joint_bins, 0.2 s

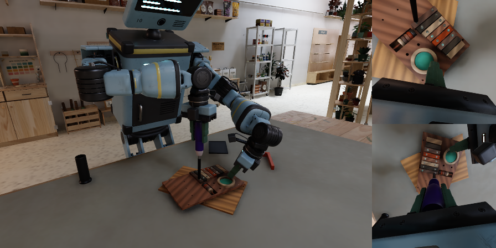R joints 105 19 -89 94 -95 90 -35, 477 -40 196, 1 0 -100, 94 35 1, 34. L joints 87 -7 -60 14 77 -97 -134, 540 60 44, -47 -25 -85, -48 88 0, 0. Torso joints 456. Base. Camera 1022 -445 472, -80 51 -31, 55 83 -3

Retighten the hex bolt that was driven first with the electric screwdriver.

129 131 129 133 129 129 129 47 129 127 128 125 128 128 126 0 128 128 128 128
